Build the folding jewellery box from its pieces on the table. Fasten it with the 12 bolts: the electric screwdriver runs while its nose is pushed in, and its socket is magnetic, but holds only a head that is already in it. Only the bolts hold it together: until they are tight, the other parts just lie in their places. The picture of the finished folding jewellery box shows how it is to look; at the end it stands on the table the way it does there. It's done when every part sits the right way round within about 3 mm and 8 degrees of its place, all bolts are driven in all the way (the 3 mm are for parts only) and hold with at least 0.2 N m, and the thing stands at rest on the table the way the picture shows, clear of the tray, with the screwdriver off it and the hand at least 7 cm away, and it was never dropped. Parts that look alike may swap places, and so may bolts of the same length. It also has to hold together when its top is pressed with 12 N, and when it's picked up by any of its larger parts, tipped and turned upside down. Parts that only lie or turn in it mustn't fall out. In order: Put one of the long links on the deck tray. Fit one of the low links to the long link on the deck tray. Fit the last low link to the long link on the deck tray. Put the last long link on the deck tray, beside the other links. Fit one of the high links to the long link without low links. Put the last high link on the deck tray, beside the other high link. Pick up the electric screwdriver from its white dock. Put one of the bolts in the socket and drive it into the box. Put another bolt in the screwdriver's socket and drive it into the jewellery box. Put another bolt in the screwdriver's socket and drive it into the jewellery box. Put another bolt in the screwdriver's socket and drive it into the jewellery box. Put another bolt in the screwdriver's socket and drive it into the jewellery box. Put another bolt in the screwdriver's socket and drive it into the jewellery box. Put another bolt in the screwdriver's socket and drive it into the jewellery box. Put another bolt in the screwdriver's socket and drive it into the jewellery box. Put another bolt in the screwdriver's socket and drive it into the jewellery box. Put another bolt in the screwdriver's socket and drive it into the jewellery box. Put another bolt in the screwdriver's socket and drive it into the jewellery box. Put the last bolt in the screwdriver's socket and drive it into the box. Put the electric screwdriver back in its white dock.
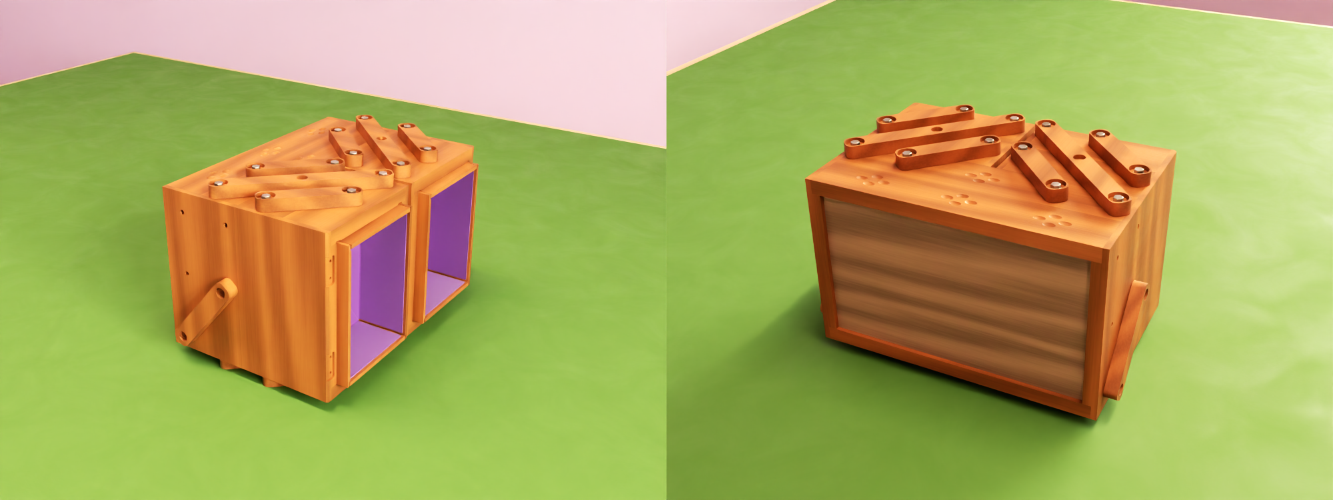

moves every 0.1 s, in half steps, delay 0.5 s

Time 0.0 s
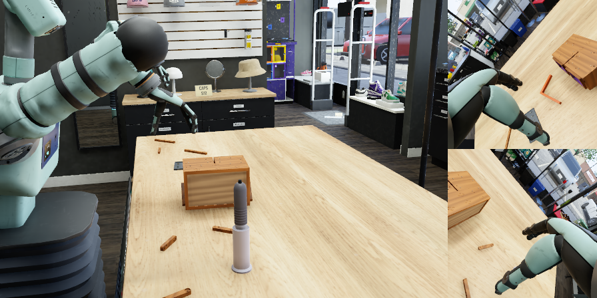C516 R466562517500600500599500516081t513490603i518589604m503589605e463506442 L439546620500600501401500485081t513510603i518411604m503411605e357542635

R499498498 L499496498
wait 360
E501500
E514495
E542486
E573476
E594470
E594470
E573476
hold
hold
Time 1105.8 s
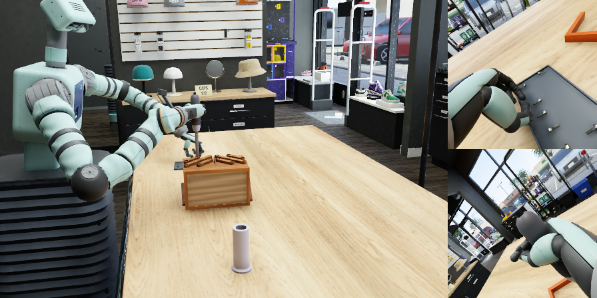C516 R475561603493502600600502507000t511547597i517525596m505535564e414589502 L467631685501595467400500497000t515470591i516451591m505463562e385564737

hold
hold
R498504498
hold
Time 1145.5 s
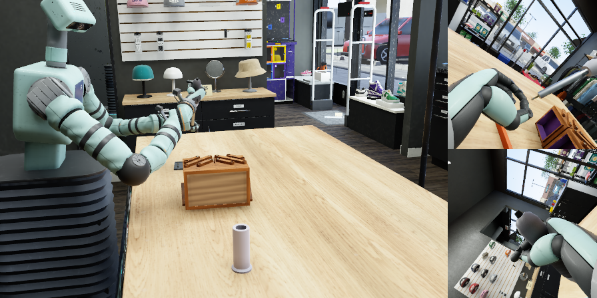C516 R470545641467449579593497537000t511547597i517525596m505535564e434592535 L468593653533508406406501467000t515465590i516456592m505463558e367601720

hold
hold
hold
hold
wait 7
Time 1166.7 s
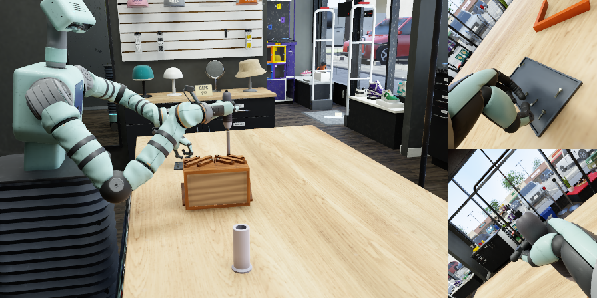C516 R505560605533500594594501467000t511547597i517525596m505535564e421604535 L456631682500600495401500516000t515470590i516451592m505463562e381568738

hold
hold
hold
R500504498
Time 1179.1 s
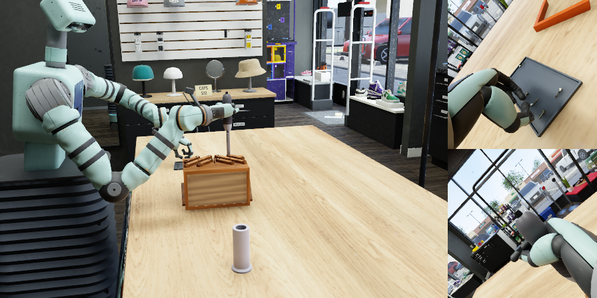C516 R505562605533500594594501467000t511547597i517526596m505535564e416610549 L456631683500600495401500516000t515470590i516451592m505463562e381568738

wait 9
L499498496502502500500
L499500494502506500500
L499502494500508500500
L501504492500510500500
L501506490502512500500
L501506490502512500500
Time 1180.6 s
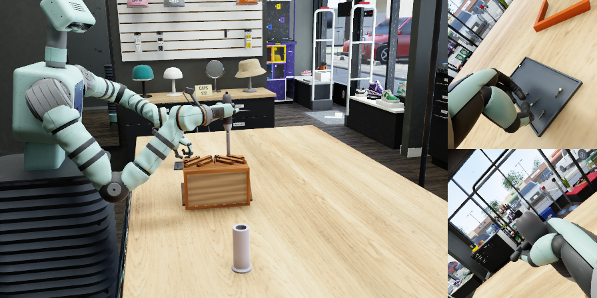C516 R505562605533500594594501467000t511547597i517526596m505535564e416610549 L456631682500600496401500517000t515470590i516451592m505463562e381568738

L501508492500510500500
L499510494500506500500
L500510498500504500500
L500506498
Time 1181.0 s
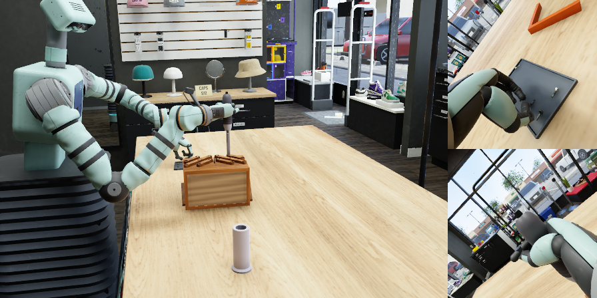C516 R505562605533500594594501467000t511547597i517526596m505535564e416610549 L456633681499600496403500524000t515470590i516451592m505463562e382568737

hold
hold
hold
hold
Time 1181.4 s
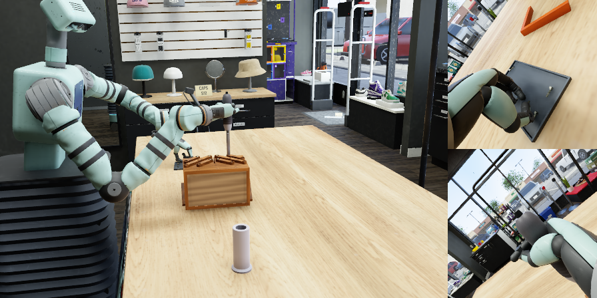C516 R505562605533500594594501467000t511547597i517526596m505535564e416610549 L456635680499600497405500530000t515470590i516451592m505463562e382569737

hold
Ri502493495
hold
Rt507512493
Ri501493496
Ri501494496
Ri501493495
Rt507511495i502492494
hold
Rt507511494
Rt508513493 L500498498
L500500498
L500502498
Rt507512494
hold
Lt500498500i500502500
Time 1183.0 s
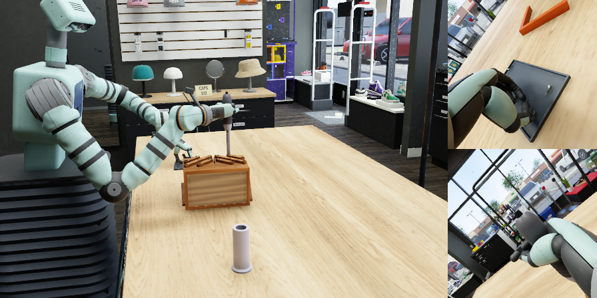C516 R505562605533500594594501467000t511547597i518525596m505535564e416610549 L456636680499600496405500530000t515470590i516451592m505463562e383569737

Lt500495500i500505500
L500500498
Lt500496500i501505500
Rt508513493 Lt500501500i500501500
Lt500500499i500501499m500500499
L498500500m500500498
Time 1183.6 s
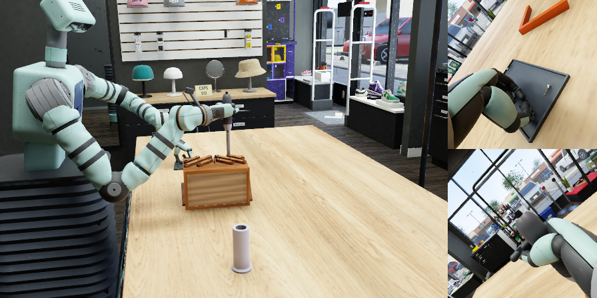C516 R505562605533500594594501467000t511547598i518525596m505535564e416610549 L456636680499600496405500530000t515468590i516453592m505463562e383570736

Lt500498499i500501499m500500497
Li500501500
hold
L500498498
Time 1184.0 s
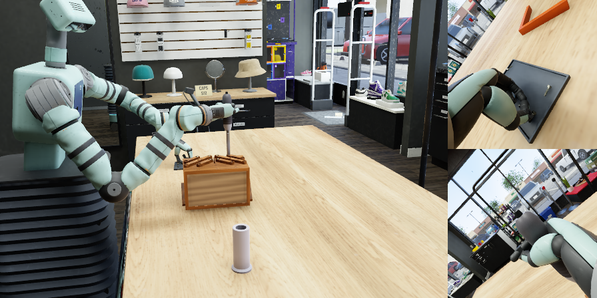C516 R505562605533500594594501467000t511547598i518525596m505535564e416610549 L457636680499600496405500530000t515467590i516455591m505463562e383570736

hold
hold
hold
hold
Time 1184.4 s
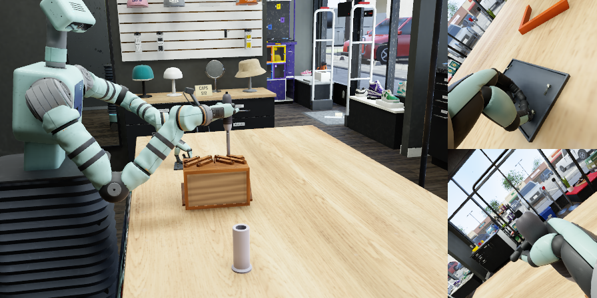C516 R505562605533500594594501467000t511547598i518525596m505535564e416610549 L456636680499600496405500530000t514466590i516455591m505463559e382570736

hold
Ri501493496
Le487526494
Ri502493495
Ri502491493 Lt501499500
Rt508512494
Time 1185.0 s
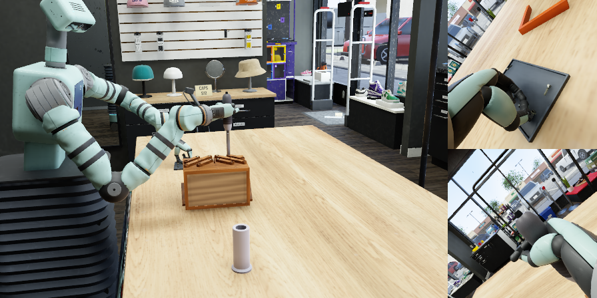C516 R505562605533500594594501467000t511547598i518525596m505535564e416610549 L456636680499600496405500530000t514466590i516455591m505463559e382570736

Ri502493495
Rt508512493i501493495
hold
hold
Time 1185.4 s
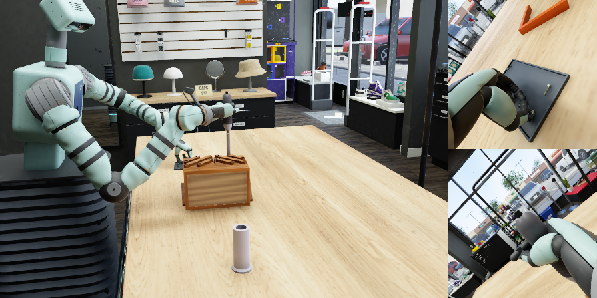C516 R505562605533500594594501467000t511547597i517526596m505535564e416610549 L456636680499600496405500530000t514466590i516455591m505463559e381573736

Rt508512494
hold
hold
hold
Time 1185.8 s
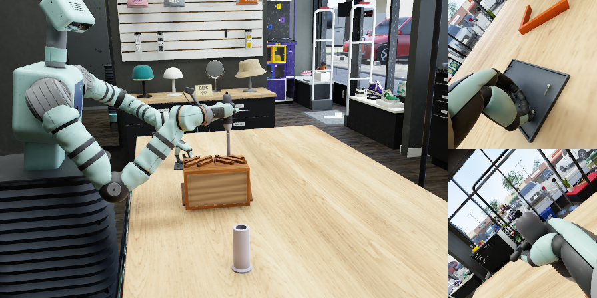C516 R505562605533500594594501467000t511547597i517525596m505535564e416610549 L456636680499600496405500530000t515466590i516455591m505463559e381573736

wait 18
R500498498 L500494498
R500484498e511494482 L500484498
R496468503502498500500 L499466496502500500500
R490448514502494500500e530480496 L501450490506502497500t500499499
R480434527502490500500 L502438486509506493500
R471430539502486500500 L501436482515508490500
R465434550500480500500 L503442479518508487500
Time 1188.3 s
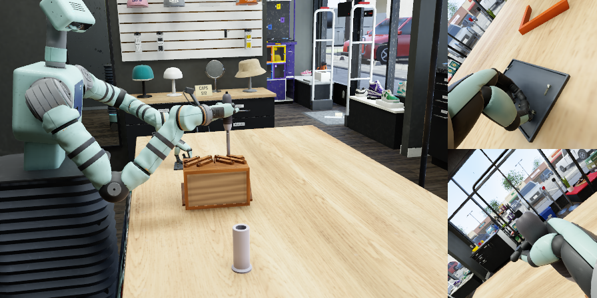C516 R505561605533500594594501467000t511547598i517525596m505535564e418609547 L456636680499600497405500530000t515466590i516455592m505463559e381572736

R462446560498478502500 L505452479520508485500
R462462568498476502500 L505462479520510485500
R458478573500474502500 L503466479522510485500
R455488576500472502500 L503468481522510485500
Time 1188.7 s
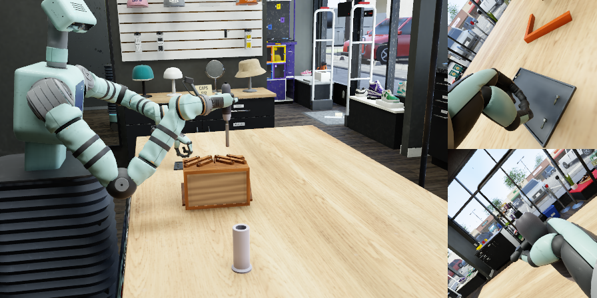C516 R503550610528499596596502472000t511547597i517526596m505535564e425604549 L457625678503600502405502533000t515467590i516456592m505463559e383567737

R453494578498472500500e522478501 L503470481520510485500
R455498576498472500500 L503472479520510485500
R456500573500472502500 L503472479522510485500
R456498573500472502500e515478520 L503474481522510485500
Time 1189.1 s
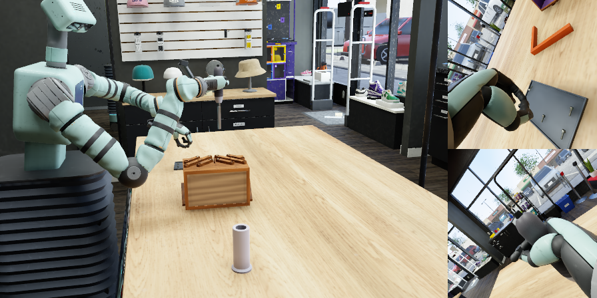C516 R494540624511499599599503489000t511547597i517526596m505535564e431599554 L459615674515598517409507540000t515467590i516456592m505463559e387567736

R453498578498470502500e527466508 L504474483522510485500
R453498576498470502500e528464512 L504476483522510485500
R454498574500472502500 L502478484520510485500
R454498574500472502500e523460521 L502478484520510485500
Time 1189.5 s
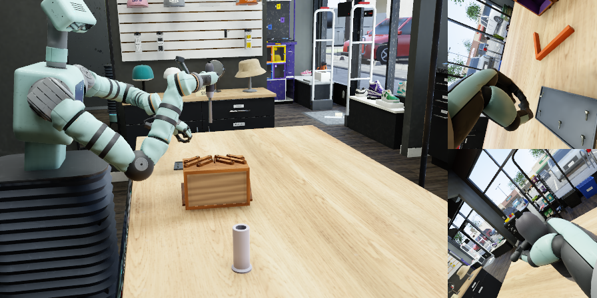C516 R484540642490499599599504510000t511547597i517525596m505535564e434595558 L461609671528591530413511548000t515466590i516456591m505463559e392568733

R451502576500470502500e525454520 L504480483522510485500
R456510569500474502500e523458521 L504480483522510483500
R466520556500480502500i502492495e516468516 L501482482520508485500
R479526534500486500500e511480506 L501484480520510485500i500501499
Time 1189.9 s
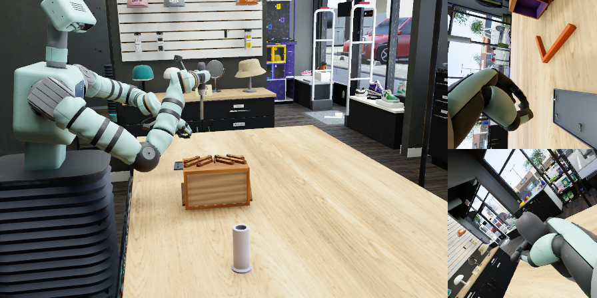C516 R473540659468498595595506532000t511547597i517525596m505535564e439589562 L462603668541581542418512556000t515466590i516456591m505463559e396569730

R490526512i502492494e505492495 L503486481522510485500
R496522499t508512494i502491493 L505486481522510485500
R497510494 L505486481522510485500
R497500496i502493495 L503488481522510485500
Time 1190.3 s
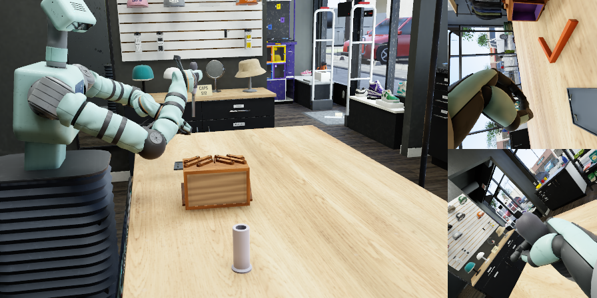C516 R463542675449497586586507551000t511547597i517526596m505535564e443580566 L463599665553568550424512564000t515466590i516456591m505463559e399571727

L504488483520510485500
R498496498498500498500 L506488483520510485500
Rt508512493 L506488483520510485500
L503490481520510485500
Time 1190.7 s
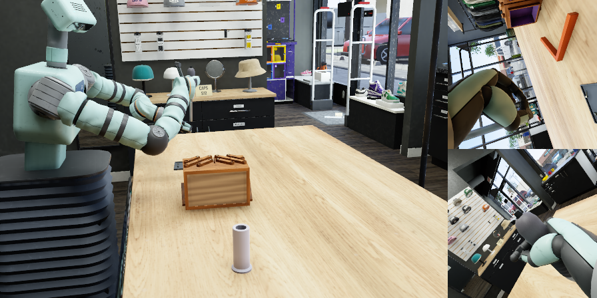C516 R461548678446497584584507554000t511547598i517525596m505535564e444580566 L465596661564552556431509572000t515466590i516456591m505463559e403572724

L503494481520510485500e516494487
Rt507511494 L505496481518508485500i500501500
L504496485513506490500
L502496490507504495500
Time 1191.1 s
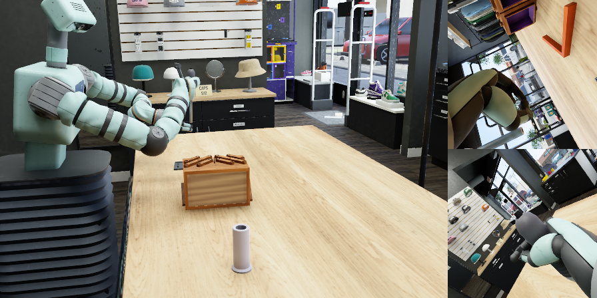C516 R461548678446498584584507554000t511546598i518525596m505535564e444580566 L467593658574535557437505578000t515466590i516456591m505463559e405573722

hold
hold
hold
hold
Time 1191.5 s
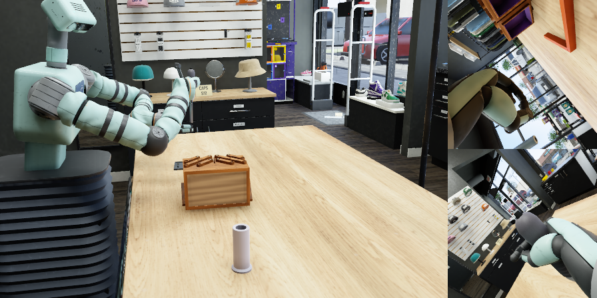C516 R461548678446498584584507554000t511547597i518525596m505535564e444580566 L469592654581519556443500582000t515466590i516456591m505463559e408572720

hold
hold
hold
hold
Rt508511495
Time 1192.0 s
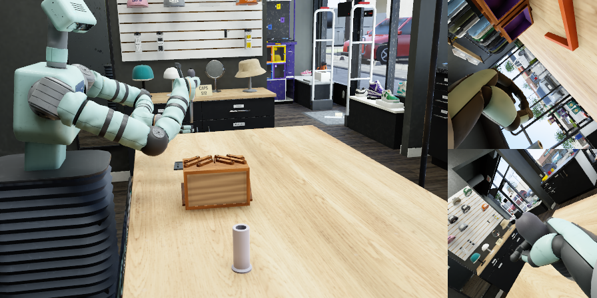C516 R461548678446498584584507554000t511547598i518525596m505535564e444580566 L469592653581516556444499583000t515466590i516456591m505463559e408572719

hold
hold
Rt508512494
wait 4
Rt508513493
hold
hold
hold
Rt508512494 Lt499499500
hold
hold
Lt500499500
hold
Rt508512493
Li500502499
Ri501493495
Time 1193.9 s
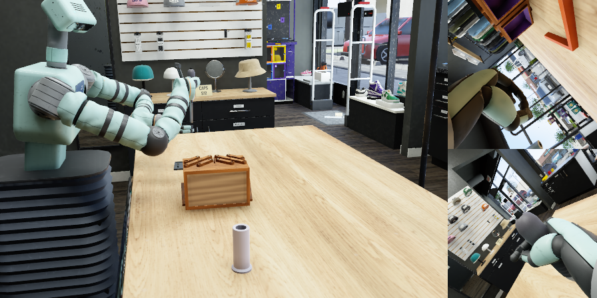C516 R461548678446498584584507554000t511546598i518525596m505535564e444580566 L469592653581516556444499583000t514466590i516456591m505463559e408572719

Rt508511494
hold
Rt508511495
hold
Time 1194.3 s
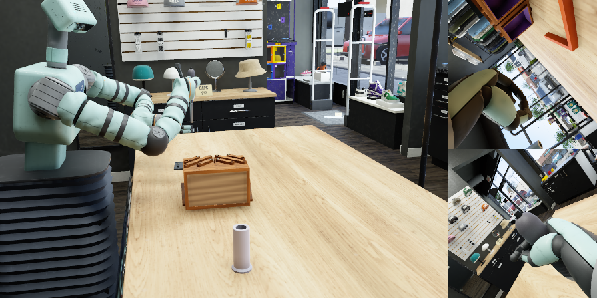C516 R461548678446498584584507554000t511547597i518525596m505535564e444580566 L469592653581516556444499583000t514466590i516456592m505463559e408572719

hold
Rt508512494i502492495
hold
Ri502492494 Lt501499500
Ri502491493
hold
Ri501493495
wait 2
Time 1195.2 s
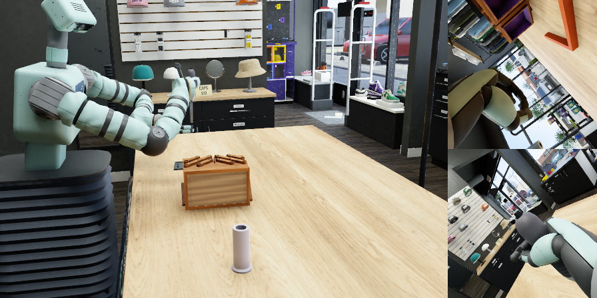C516 R461548678446498584584507554000t511546598i517526597m505535564e444580566 L469592653581516556444499583000t514466590i516456592m505463559e408572719

Rt508512493
Ri502492494
hold
Rt508511494
Ri502493495
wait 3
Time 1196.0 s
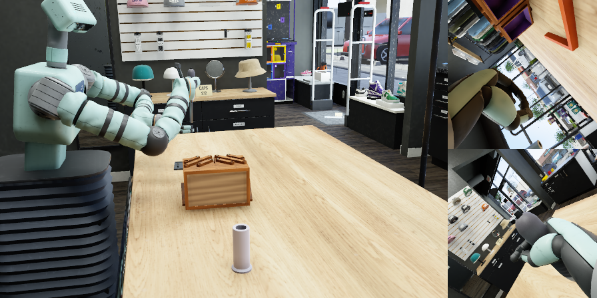C516 R461548678446498584584507554000t511547597i518525596m505535564e444580566 L469592653581516556444499583000t515466590i516456592m505463559e408572719

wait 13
Ri501493495
hold
Rt508511495
hold
hold
Rt508512494
hold
hold
hold
hold
hold
hold
hold
Rt508513493
R497492494500498500500
R501488490500492502500
R503484481499486504500
R504478473499478504500t508512494
R501478467501472504500
R499486464502470502500
R497494464502470502500
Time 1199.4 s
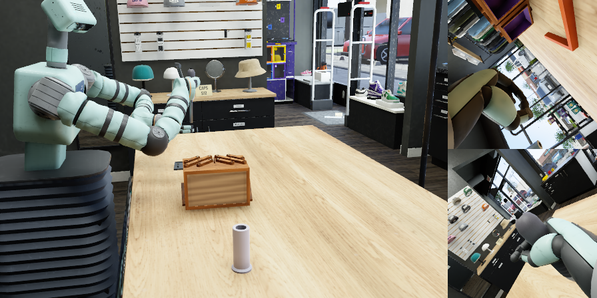C516 R461547678445497583583507556000t511547598i517525596m505535564e444579565 L469592653581516556444499583000t515466590i516456592m505463559e408572719

R497498464502470502500
R495500464502472500500
R493502469502476500500
R494506475502482500500
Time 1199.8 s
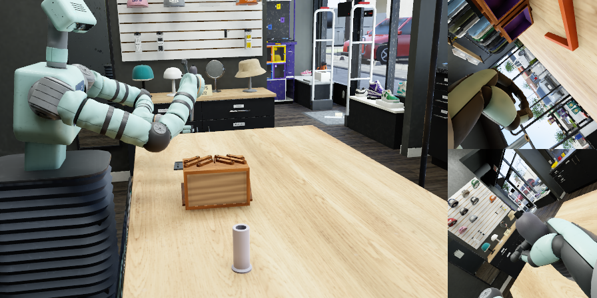C516 R462544672431495572572510569000t511547598i517525596m505535564e446577564 L469592653581516556444499583000t515466590i516456592m505463559e408572719

R497510480500486498500
R498510486500492498500t508512493
R497502492
R495498497500498500500
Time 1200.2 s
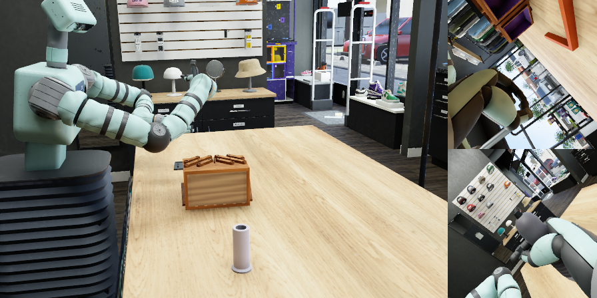C516 R461544664418493556556509582000t511547598i517525596m505535564e446577564 L469592653581517556444499583000t515466590i516456592m505463559e408572719

Rt508511494
hold
hold
hold
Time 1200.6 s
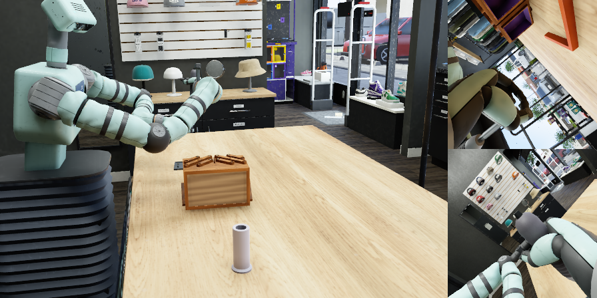C516 R461547660413493549549509587000t511547597i517525596m505535564e445578564 L469592653581517556444499583000t515466590i516456592m505463559e408572719

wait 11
Rt507511495
hold
hold
Rt508512494
hold
hold
hold
hold
hold
hold
hold
Rt508512493
hold
hold
Rt508511495
hold
hold
Rt508512494
Rt508513493
hold
hold
hold
Rt508512494
hold
hold
hold
Rt508512493
hold
hold
Rt508511494
hold
Rt507511495
hold
hold
Rt508512494
Rt508512493
hold
hold
hold
R496498499t507511495
R494498501
Li500501499
R496498499t508512494
R497500496t508512493
R497502496 Lt500499499
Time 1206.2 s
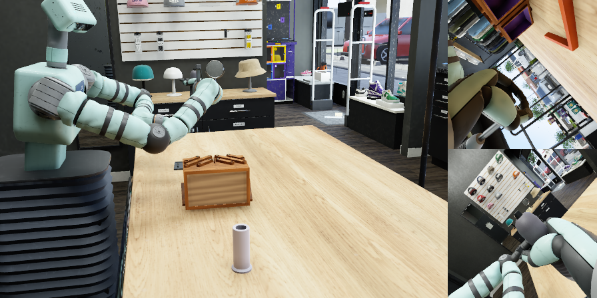C516 R460547660413492549548509587000t511547597i517525596m505535564e445578564 L469592653581516556444499583000t515466590i516456592m505463559e408572719

hold
R496498499
Rt507511495
R494496499
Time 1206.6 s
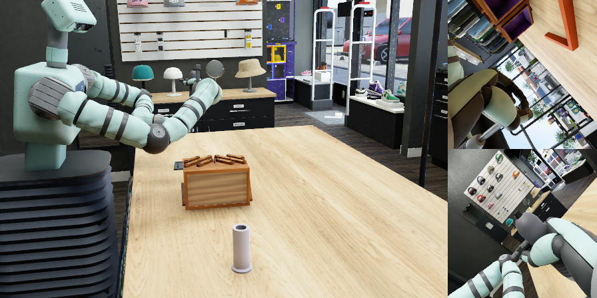C516 R460548660413492549548509587000t511547598i517525596m505535564e445578564 L469592653581516556444499583000t515466590i516456592m505463559e408572719

hold
R495498497t508512494
R495498495t508512493
R497496494
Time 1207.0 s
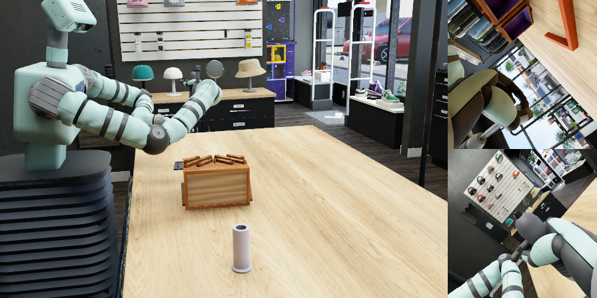C516 R460548660413492549548509587000t511547597i517525596m505535564e445579564 L469592653581516556444499583000t515466590i516456591m505463559e408572719

R499496496
R499496496500498498500t507511495
R499496496500494498500
R497496496502492498500
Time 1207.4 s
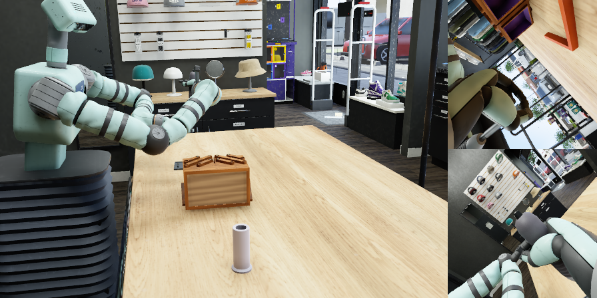C516 R459548660413492549548509587000t511547598i517525596m505535564e445579564 L469592653581516556444499583000t515466590i516456591m505463559e408572719

R491496497503492495500t508512494
R487496496503498493500t508512493
R485496494503508491500
R483498492504516489500
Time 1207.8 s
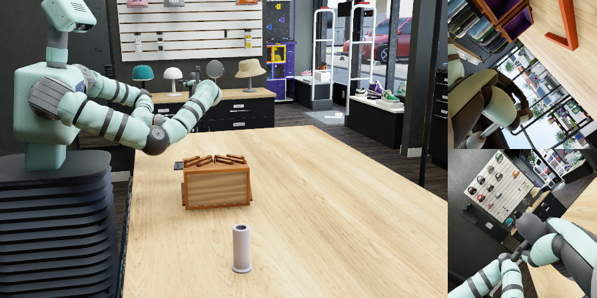C516 R459549659412493548547509588000t511547597i517525596m505535564e445578564 L469592653581516556444499583000t515466590i516456592m505463559e408572719

R485498492506518489500t507511494
R487498494505512491500
R489500494503500493500t507511495
R491500493503492493500
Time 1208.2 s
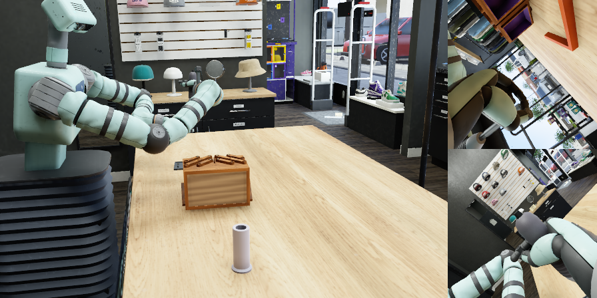C516 R458549659411494545545505589000t511547597i517525596m505535564e444580564 L469592653581517556444499583000t515466590i516456592m505463559e408572719

R493498493501490496500
R493496495500492498500t508512494
Rt508512493
hold
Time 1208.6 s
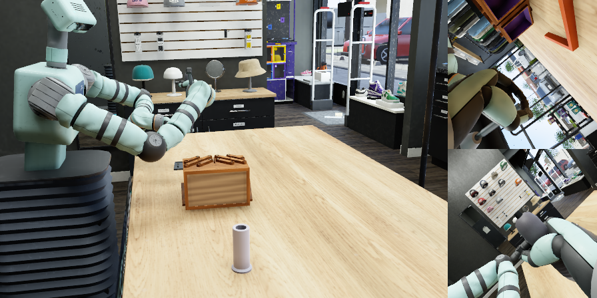C516 R455549658416498554554499584000t511547597i517525596m505535564e443584560 L469592653581516556444499583000t515466590i516456592m505463559e408572719

R498494498500500498500
R498492498t507511495
R498488498
R498486498
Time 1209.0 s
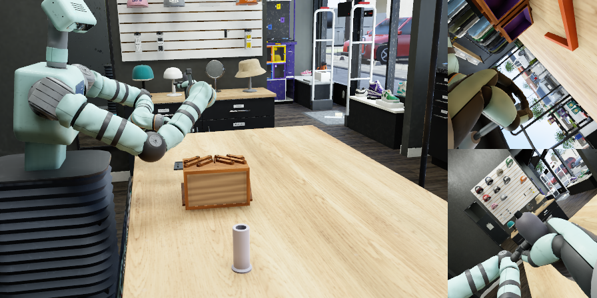C516 R454550657413500549549497587000t511547598i517525596m505535564e443583561 L469592653581516556444499583000t515466590i516456592m505463559e408572719

R500484498t508512494
R500482498t508512493
R498482498
R498486498 Li500501500
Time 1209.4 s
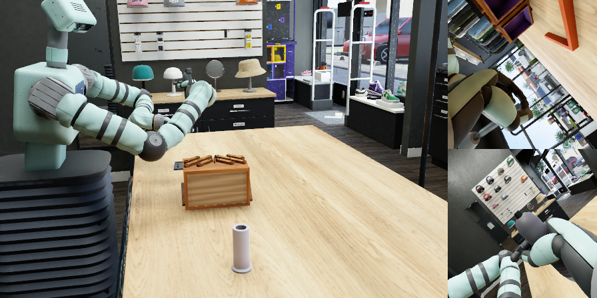C516 R454549657413500549549497587000t511547597i517525596m505535564e443583561 L469592653581516556444499583000t515466590i516456592m505463559e408572719

Rt507511494
Rt507511495
hold
hold
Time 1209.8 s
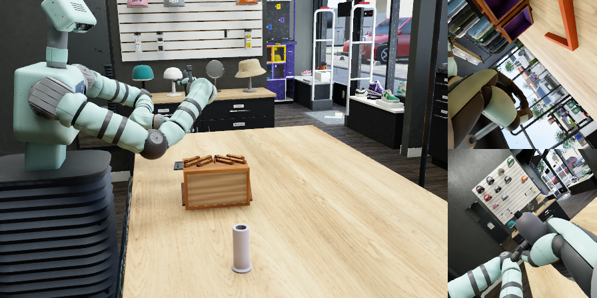C516 R455546657413500549549497587000t511547597i517525596m505535564e444581562 L469592653581516556444499583000t515466590i516456591m505463559e408572719

Rt508512494
Rt508512493
hold
hold
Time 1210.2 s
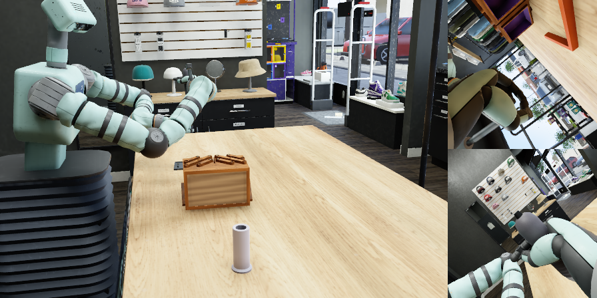C516 R455545657413500549549497587000t511547598i517525596m505535564e444580562 L469592653581516556444499583000t515466590i516457591m505463559e408572719

Rt507511494
Rt507511495
hold
hold
Rt508512494
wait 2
